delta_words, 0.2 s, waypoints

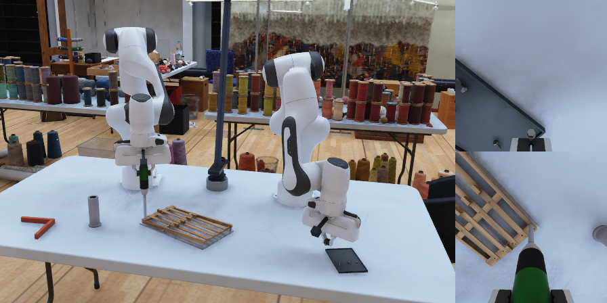R -298 595 1633, 0 100 0, -98 0 -19, 32. L 353 758 1432, -4 100 -2, -76 -1 65, 2. Camera 808, 1 30 95, 100 -2 0

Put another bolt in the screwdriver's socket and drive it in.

R down 7 tipaway 0 close 32 L left 68 up 29 away 8 tipnear 5 cw 6 tipleft 14 close 2
